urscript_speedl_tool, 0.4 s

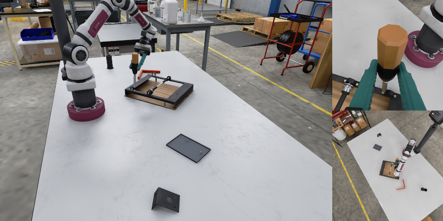R -152 395 1071, -29 56 -77, -95 -9 29, 30. Camera 575, 1 52 86, 100 -1 0

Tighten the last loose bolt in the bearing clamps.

speedl(in_tool([-0.021, -0.006, 0.012, 0.00, 0.00, 0.00]), a=5)
rq_move(251)
